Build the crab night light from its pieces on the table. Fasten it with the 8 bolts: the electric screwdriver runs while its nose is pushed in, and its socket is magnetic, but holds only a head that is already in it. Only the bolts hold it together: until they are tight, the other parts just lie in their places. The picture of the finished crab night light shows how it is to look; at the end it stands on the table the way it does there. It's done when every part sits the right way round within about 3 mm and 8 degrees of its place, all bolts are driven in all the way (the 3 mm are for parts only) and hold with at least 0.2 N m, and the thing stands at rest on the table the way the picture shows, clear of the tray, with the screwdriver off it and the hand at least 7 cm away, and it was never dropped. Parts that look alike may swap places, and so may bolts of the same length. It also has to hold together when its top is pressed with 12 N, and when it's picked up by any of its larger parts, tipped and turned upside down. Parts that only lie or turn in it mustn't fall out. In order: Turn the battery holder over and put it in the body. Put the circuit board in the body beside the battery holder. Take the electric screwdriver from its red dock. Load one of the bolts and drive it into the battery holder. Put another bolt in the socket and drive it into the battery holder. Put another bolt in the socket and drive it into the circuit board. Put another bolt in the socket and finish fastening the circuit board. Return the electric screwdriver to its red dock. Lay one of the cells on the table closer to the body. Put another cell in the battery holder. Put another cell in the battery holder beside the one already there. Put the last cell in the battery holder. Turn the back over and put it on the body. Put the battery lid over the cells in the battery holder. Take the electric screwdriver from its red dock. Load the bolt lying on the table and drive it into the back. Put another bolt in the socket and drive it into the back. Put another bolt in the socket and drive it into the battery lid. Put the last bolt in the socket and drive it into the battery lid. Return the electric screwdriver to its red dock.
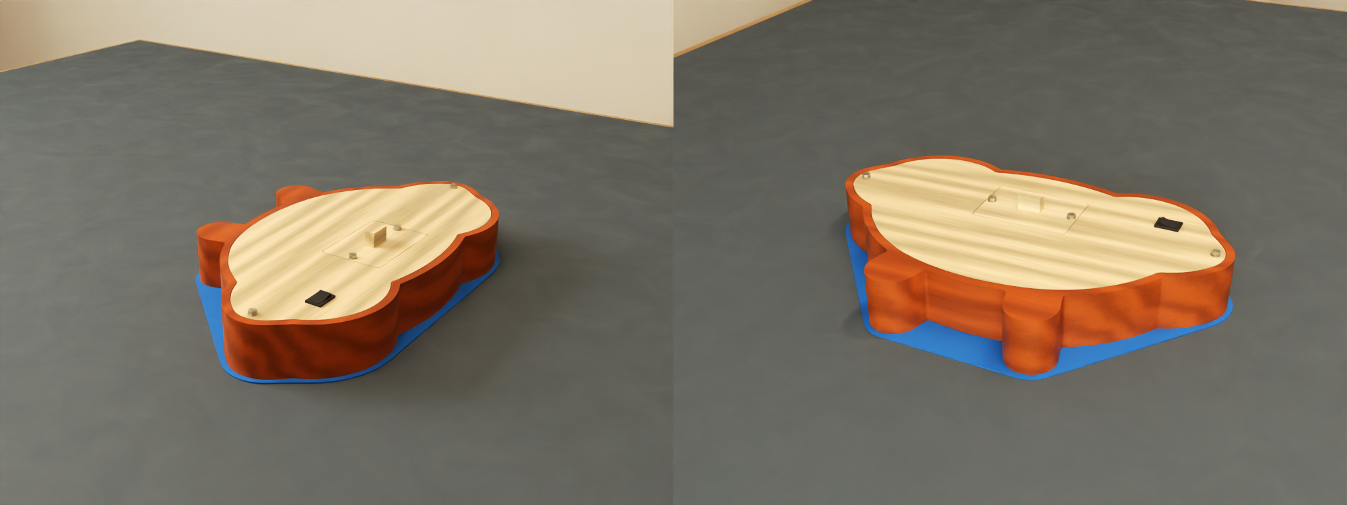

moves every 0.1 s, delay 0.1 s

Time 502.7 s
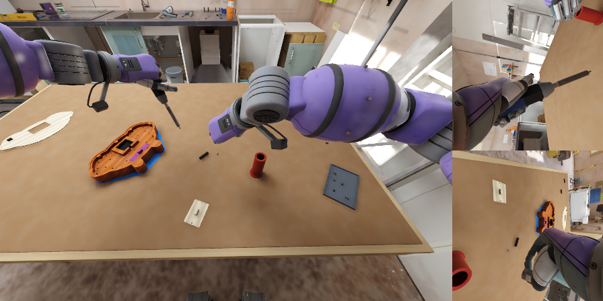C550 R509580333520574565406534491000t518540606i519551608m507543571r490541563e592537292 L448559371495567574407524472000t565404578i521461582m505465574r489472556e398502270 E500550

R534511496494515508500 L457506498505491511500
R535510495494516508500 L456506498505491511500
R535511495495515507500 L457507498505491510500
R535511495495515507500 L458507498506491510500
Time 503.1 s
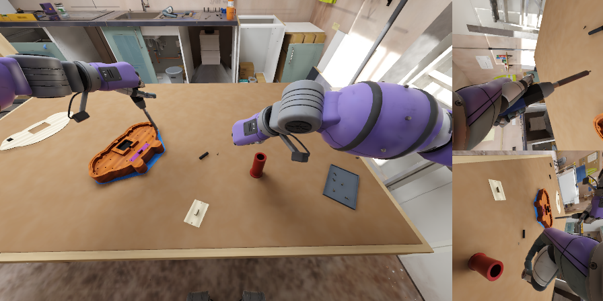C550 R524586331524581553403522510000t518540606i519551608m507543571r490541563e604541282 L428562370475557578408512462000t565404578i521461582m505465574r489472556e391507262 E500550

R536512496495515508500 L458507498506491510500e486526483
R536511496495515508500e523498472 L457507496506491510500
R535511496494515507500 L459507496505492510500e489526483
R534511496494515508500 L463504497505493509500
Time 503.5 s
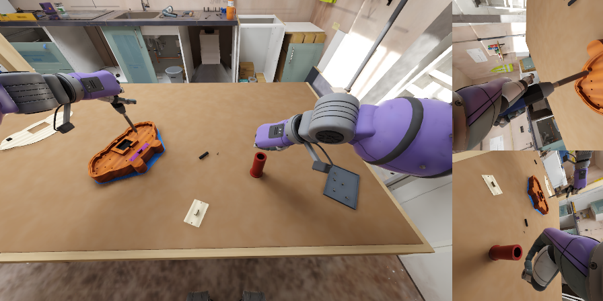C550 R536592330525588541406513531000t518540606i519551608m507543571r490541563e611543270 L405566370457545578413502451000t565404578i521461582m505465574r489472556e381519255 E500550

R535512495494515508500 L471507498503494507500
R536510495495515508500e515492471 L483505499503496504500
R536512495495515507500 L492509499501498502500r499497495
R536513496495515507500 L497508499
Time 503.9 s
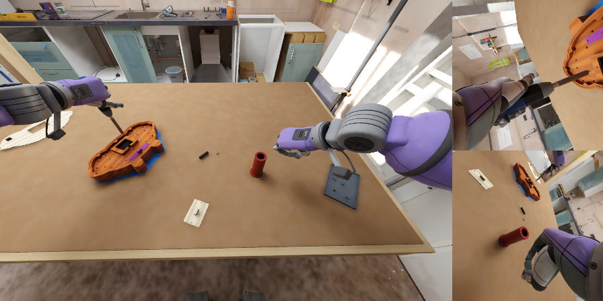C550 R551597327522594528414505551000t518540606i519551608m507543571r490541563e619542258 L394568369447536577417497444000t565404578i521461582m505465574r489472556e379526251 E500550

R535513496495515508500 L500506500
R536510496495515508500 L501502500
R537510495494515507500
R537511494494515507500
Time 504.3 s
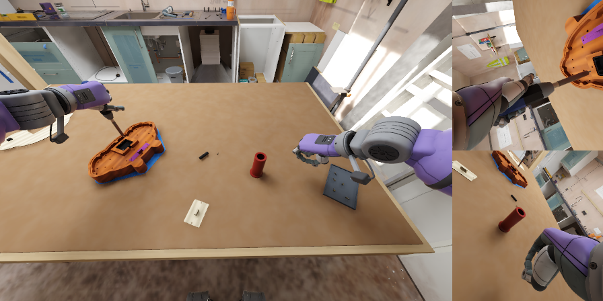C550 R565602325517597517425501567000t518540606i519551608m507543571r490541563e624539247 L394571369447536577417497444000t565404578i521461582m505465574r489473556e379527252 E500550

R537512494495515508500
R537512496495515508500
R536513496495514507500
R534513495496512506500
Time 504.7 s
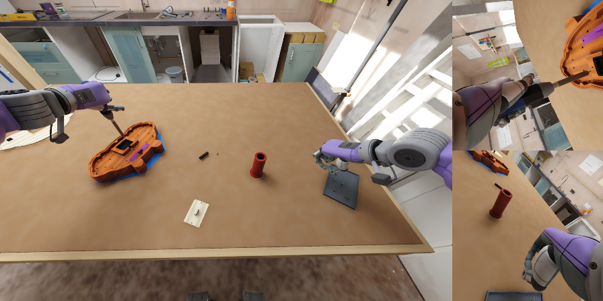C550 R581607323508600506443500582000t518540606i519551608m507543571r490541563e626536239 L394571369447536577417497444000t565404578i521461582m505465574r489473556e379528252 E500550

R529512495497510505500
R524510496498506503500
R522510497499503501500
R522510496499502500500
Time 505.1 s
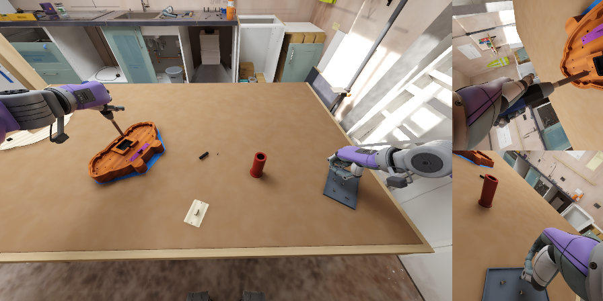C550 R595613321500600500455500590000t518540606i519551608m507543571r490541563e627535235 L394571369447536577417497444000t565404578i521461582m505465574r489473556e379528252 E500550

R521510496
R521510496500500500500
R519510496
R516508497
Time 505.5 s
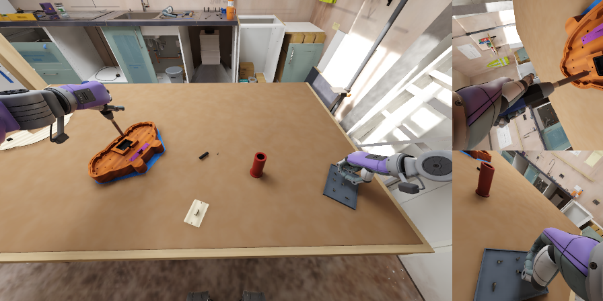C550 R604618319500600499457501590000t518540606i519551608m507543571r490541563e627535234 L394571369447536577417497444000t565404578i521461582m505465574r489473556e379527252 E500550

R512505498
hold
hold
hold
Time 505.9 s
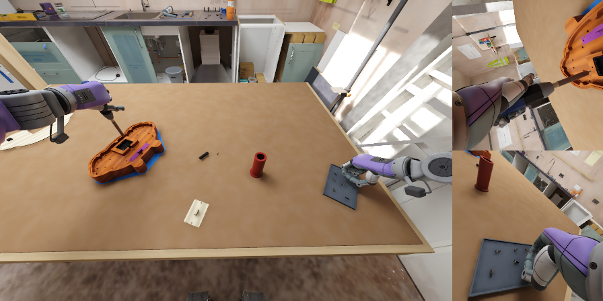C550 R608619318500600500456500590000t518540606i519551608m507543571r490541563e627535233 L394571369447536577417497444000t565404578i521461582m505465574r489473556e379527252 E500550

hold
hold
hold
hold
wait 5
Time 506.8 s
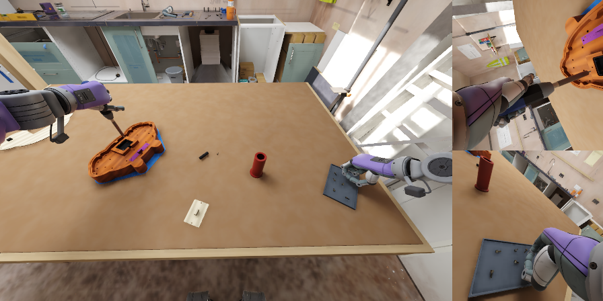C550 R607619318500600500456500590000t518540606i519551608m507543571r490541563e627535233 L394571369447536577417497444000t565404578i521461582m505465574r489473556e379527252 E500550

hold
hold
hold
hold
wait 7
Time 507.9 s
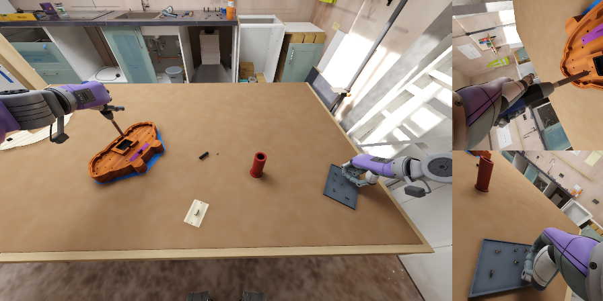C550 R607619318500600500456500590000t518540606i519551608m507543571r490541563e627535233 L394571369447536577417497444000t565404578i521461582m505465574r489473556e379527252 E500550

hold
hold
hold
hold
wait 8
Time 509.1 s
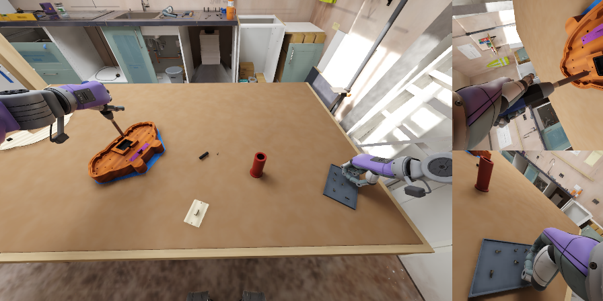C550 R607619318500600500456500590000t518540606i519551608m507543571r490541563e627535233 L394571369447536577417497444000t565404578i521461582m505465574r489473556e379527252 E500550

hold
hold
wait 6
L500502500
L500508500
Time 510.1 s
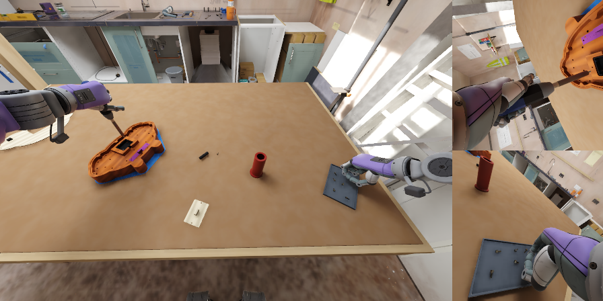C550 R607619318500600500456500590000t518540606i519551608m507543571r490541563e627535233 L394571369447536577417497444000t565404578i521461582m505465574r489473556e379527252 E500550

L501514500
L501516499
L501513499
L501510500
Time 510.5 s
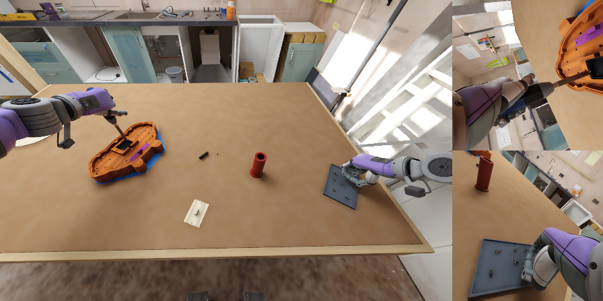C550 R607619318500600500456501590000t518540606i519551608m507543571r490541563e627535233 L394577369447536577417497444000t565404578i521461582m505465574r489473555e379530252 E500550

L501508500
hold
L500502499
L500502499
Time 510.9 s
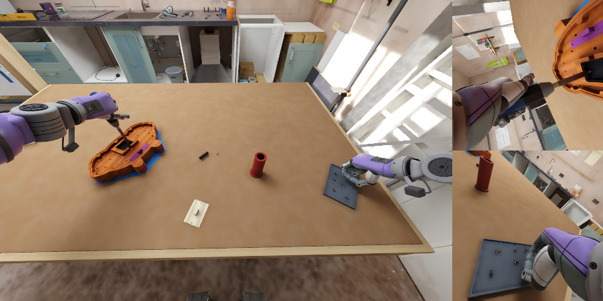C550 R607619318500600500456501590000t518540606i519551608m507543571r490541563e627535233 L394579369447536577417497444000t565404578i521461582m505465574r489473555e380532253 E500550

L500503499
hold
L501502500
hold
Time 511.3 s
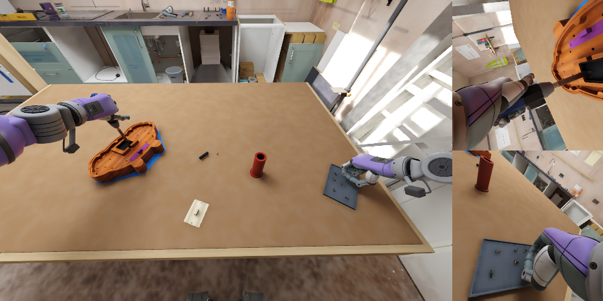C550 R607619318500600500456500590000t518540606i519551608m507543571r490541563e627535233 L394580369447536577417497444000t565404578i521461582m505465574r489473555e380533253 E500550

hold
Li500500494
hold
hold
Li501500494
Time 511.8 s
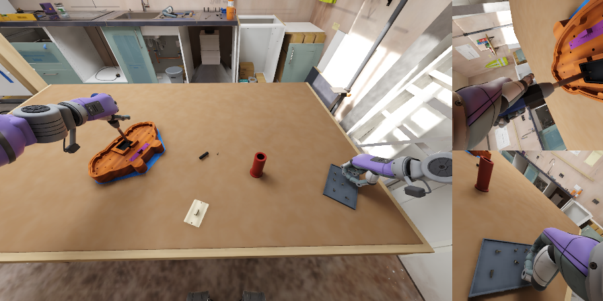C550 R607619318500600500456500590000t518540606i519551608m507543571r490541563e627535233 L394581369447536577417497444000t565404578i521462582m504465574r489473555e380533253 E500550

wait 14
L500499500
L500497500
L500496500
L500496499
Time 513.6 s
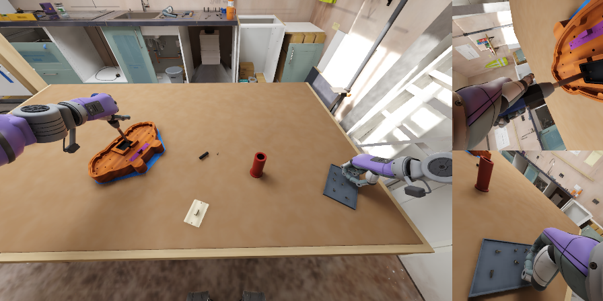C550 R607619318500600500456500590000t518540606i519551608m507543571r490541563e627535233 L394580369447537577417497444000t565404578i521462582m504465574r489473555e380533253 E500550

hold
L500500500
L500501500
L500502500
